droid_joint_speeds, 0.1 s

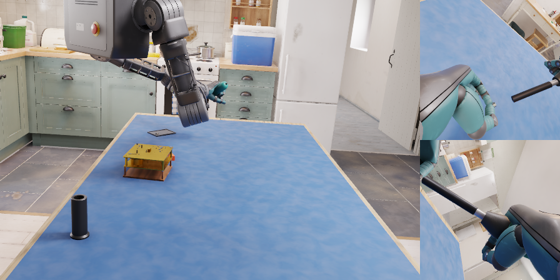R joints 12 15 -50 99 -58 -49 44, 571 -37 198, 76 -28 -58, 64 48 60, 0, tips 13 33 123, 19 38 120, 6 42 77, -10 38 74. L joints 45 41 -69 71 117 -51 13, 520 124 127, -53 -73 -44, -83 32 46, 0, tips 18 -38 106, 19 -51 108, 7 -45 64, -10 -43 56. Torso joints 607. Base. Camera -840 -1349 567, 69 67 -28, 71 -70 6

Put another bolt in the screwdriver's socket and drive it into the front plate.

[0.01, -0.10, -0.04, -0.13, -0.11, 0.00, 0.07, 1.00, 0.000, 0.000, 0.000, 0.000, 0.000, 0.000, 0.000, 0.000, 0.000, 0.000, 0.000, 0.000, -0.04, 0.00, 0.03, -0.02, 0.05, 0.00, -0.05, 1.00, 0.000, 0.000, 0.000, 0.000, 0.000, 0.000, 0.000, 0.000, 0.000, 0.000, 0.000, 0.000, -0.001, 0.000, 0.000, 0.00]
